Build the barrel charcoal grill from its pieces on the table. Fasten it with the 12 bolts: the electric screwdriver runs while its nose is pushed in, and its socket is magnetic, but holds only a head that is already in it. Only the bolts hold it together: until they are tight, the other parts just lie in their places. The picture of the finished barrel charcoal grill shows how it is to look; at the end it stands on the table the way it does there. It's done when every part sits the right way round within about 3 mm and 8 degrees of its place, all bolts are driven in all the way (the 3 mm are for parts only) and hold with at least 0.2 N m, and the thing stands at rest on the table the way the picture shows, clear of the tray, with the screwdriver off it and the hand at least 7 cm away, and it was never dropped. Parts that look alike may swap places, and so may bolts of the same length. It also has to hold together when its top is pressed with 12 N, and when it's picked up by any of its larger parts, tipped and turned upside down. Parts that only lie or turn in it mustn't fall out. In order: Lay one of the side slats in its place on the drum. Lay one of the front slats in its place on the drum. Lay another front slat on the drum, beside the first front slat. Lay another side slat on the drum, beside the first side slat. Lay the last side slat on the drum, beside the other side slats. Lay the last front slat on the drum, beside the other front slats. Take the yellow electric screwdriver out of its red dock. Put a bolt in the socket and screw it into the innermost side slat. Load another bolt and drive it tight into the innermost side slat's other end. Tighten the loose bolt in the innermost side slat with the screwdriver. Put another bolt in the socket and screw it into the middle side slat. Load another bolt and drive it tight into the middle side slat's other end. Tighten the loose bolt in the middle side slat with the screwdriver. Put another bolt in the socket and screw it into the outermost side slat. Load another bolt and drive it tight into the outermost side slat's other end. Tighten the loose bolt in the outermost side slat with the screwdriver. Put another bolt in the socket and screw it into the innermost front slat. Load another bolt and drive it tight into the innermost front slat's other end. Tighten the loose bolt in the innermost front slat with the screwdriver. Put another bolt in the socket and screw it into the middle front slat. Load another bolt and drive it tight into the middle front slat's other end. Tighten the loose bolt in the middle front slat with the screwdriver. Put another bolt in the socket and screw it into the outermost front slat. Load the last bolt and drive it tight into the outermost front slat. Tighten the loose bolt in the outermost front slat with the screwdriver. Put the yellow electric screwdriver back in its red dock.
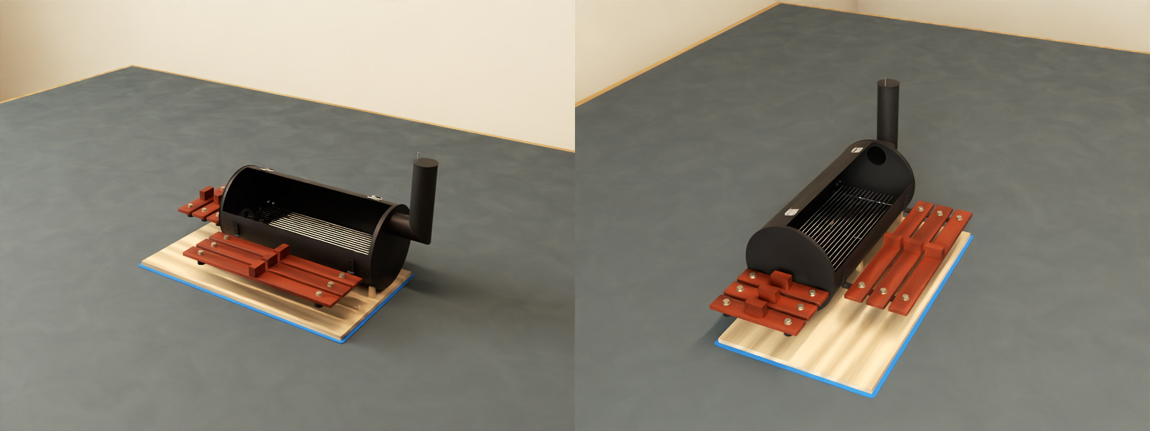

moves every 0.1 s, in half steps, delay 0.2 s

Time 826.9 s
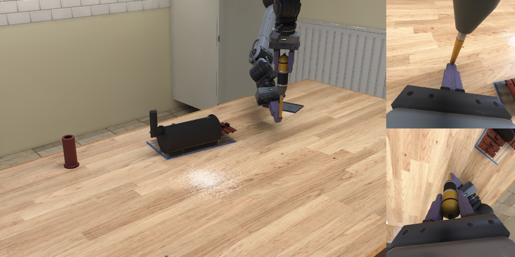C523 R577603621505599511406501533035e511499602 L577649622522561424404502474000e587553724

hold
hold
hold
hold
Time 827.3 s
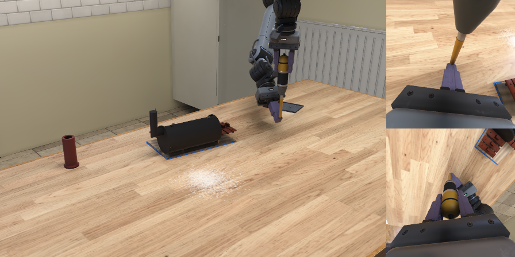C523 R577603621505599511406501533035e511499602 L577649622522561424404502474000e587553724

R501500498502502501500
R501500498502508501500
R500498500500516500500
R500498500499526502500e495502496
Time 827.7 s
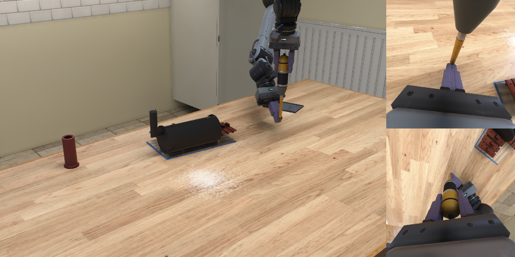C523 R577603621505599512406501534035e511499601 L577649622522561424404502474000e587553724

R500498500499534502500
R502498501500534500500
R501500498502524501500
R500500500502506501500
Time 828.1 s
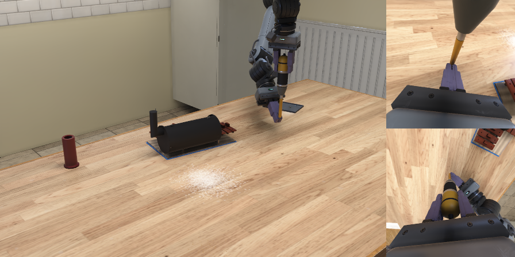C523 R577603621507599509416501554035e509501600 L577649622522561424403501474002e588554725

R500500500500496500500
hold
R500500500
R500500500500498500500
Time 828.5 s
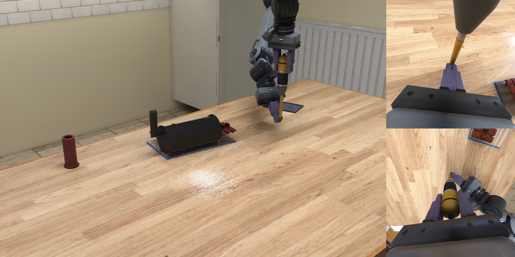C523 R577603621508599510418501558035e509501600 L577649622521561424403501474002e587554724

hold
hold
hold
hold
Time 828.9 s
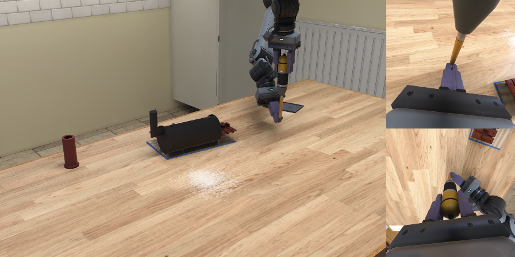C523 R577603621508599510418501557035e509501600 L577649622522561424404502474002e587554724

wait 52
L501500498500500500515
L501500498500500500507
hold
R500498500502500501500
hold
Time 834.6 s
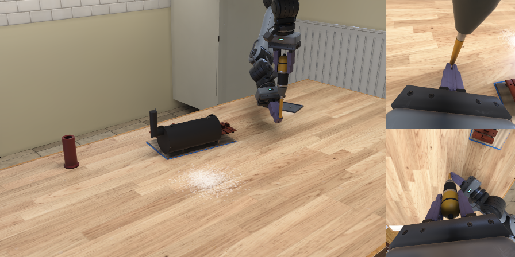C523 R577603621508599510418501557035e509501600 L577649622522561424404501474016e587554724

R500498500
R500498500
hold
R500486500 L497500512
R498462499 L493498534
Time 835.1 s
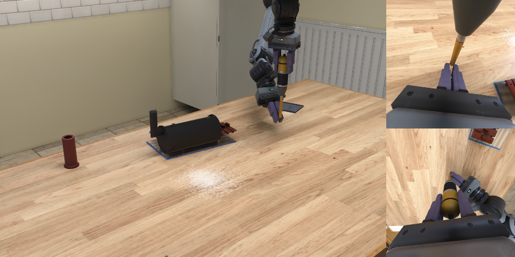C523 R577603621508599510418501557035e509501600 L577649622522561424404501474008e587554724

R485444500503502499500 L495500562504500501500
R458438498506502496500e442466456 L506504584513500505500
R428448497509504493500 L518510597524498509500
R410468495512506492500 L530512598537496515500
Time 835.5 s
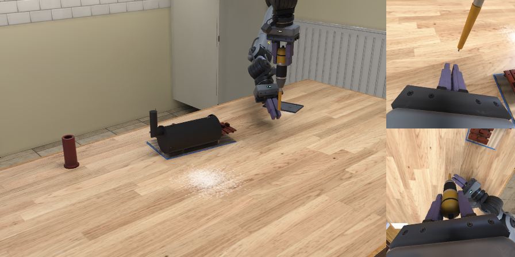C523 R570591621510599513418501558035e503496595 L577650637520567429404501473008e593552733

R396488496512508492500 L539512597547496518500
R394496495511508494500e376500464 L543506594550496520500
R394500495510508495500 L541504593553496519500
R394500495509508495500 L541500593553496519500
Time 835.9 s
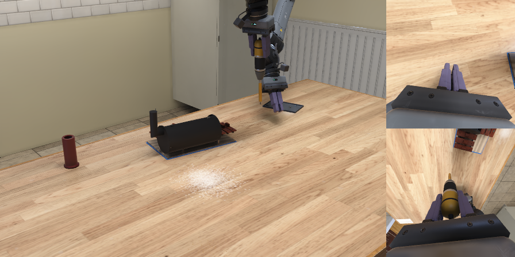C523 R548589620517596520422501563035e476495584 L585652659511589456405497470008e606544745

R394502495506508496500 L540496595552494516500
R396504496503506497500 L538494601554494517500
R397504494501508498500e392486511 L536494604554494517500
R393502493499508502500 L536494606552494514500
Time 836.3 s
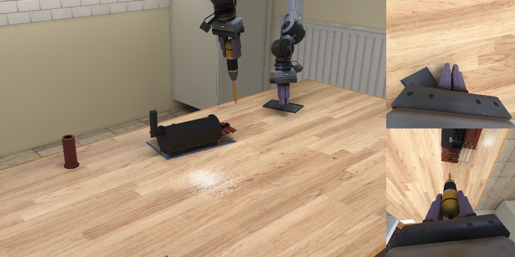C523 R527590619521595522426501567035e449495583 L592651678502599489406498466008e612540748

R392500490499508504500 L532504599544496513500
R391500492498508506500 L528528577533496509500
R393502493495508507500 L517544554521498506500
R391502492493508508500 L506540524
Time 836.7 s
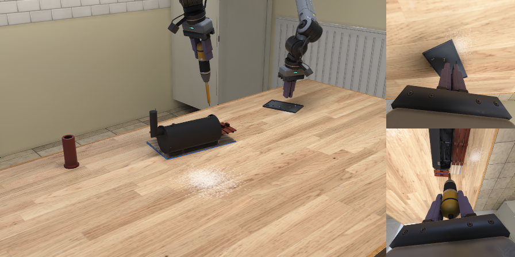C523 R504590617521596519430501572035e426491588 L599652699492598520407500463008e612540744

R391508492492508510500 L502526505
R391516492491506512500 L501516498
R402528494491506512500 L499510497
R420544495493504508500
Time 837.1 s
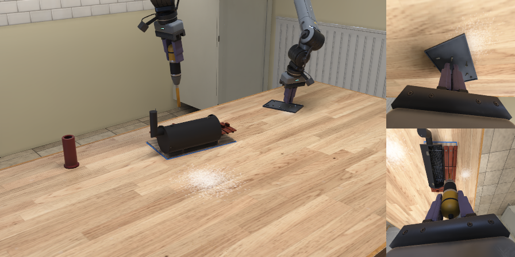C523 R477593615514598511435501576035e407487599 L600659702491597523407500462008e610542741

R448550497495502507500 L502500501
R475542499e509504493
R494528498
R501514498
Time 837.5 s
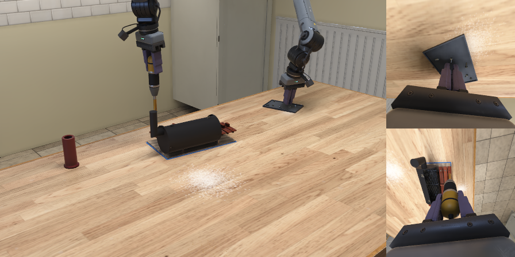C523 R467603615510599508436500577035e404487602 L600659702491597524407500463008e610542741

R497506501
R500500500
hold
hold
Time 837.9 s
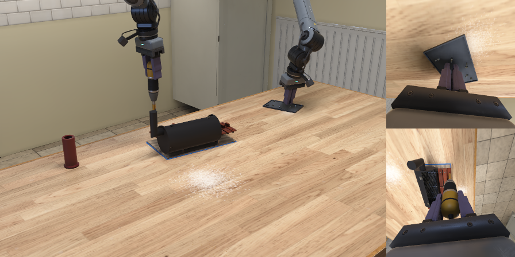C523 R467605614510599508436500577035e405488601 L600660702491597523407500463008e609542740

hold
hold
hold
hold
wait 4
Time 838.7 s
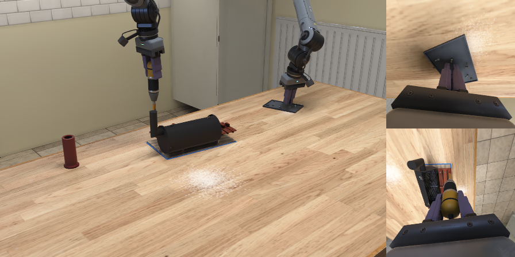C523 R467605614510599508436500577035e405488601 L600659702491597523407500463008e609542740

hold
hold
hold
hold
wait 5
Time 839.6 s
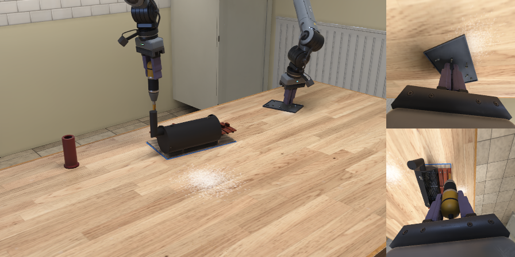C523 R467605614510599508436500577035e405488601 L600659702491597523407500463008e609542740

hold
R500500500
R499504497
R499510497
R501512498
R500512500
R500508500
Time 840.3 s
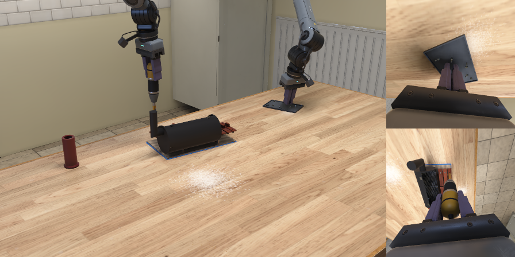C523 R467607614510599508436500577035e406489600 L600659702491597523407500463008e609542740

R498506499
R498504499
R500502500
R500502500
